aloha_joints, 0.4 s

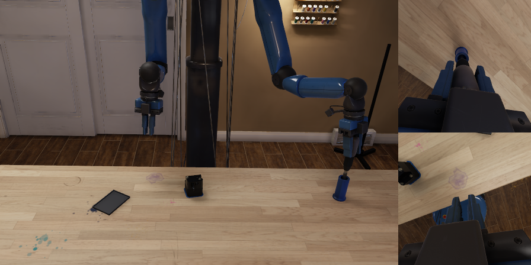R joints 0 -14 127 -3 -101 12, 384 -223 197, 21 -4 -98, -21 -98 -1, 14. L joints 33 22 86 1 -95 0, 528 500 205, 20 10 -98, 53 -85 2, 37. Torso joints 781. Base. Camera 1633 -74 877, -88 3 -48, 2 100 3
[0.572, 0.378, 1.502, 0.019, -1.661, -0.005, 0.40, -0.007, -0.240, 2.214, -0.044, -1.763, 0.206, 0.15, 0.781, 0.000, 0.000, 0.000]

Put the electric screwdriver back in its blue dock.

[0.573, 0.359, 1.419, 0.019, -1.557, -0.008, 0.00, -0.006, -0.240, 2.214, -0.044, -1.764, 0.205, 0.15, 0.781, 0.000, 0.000, 0.000]
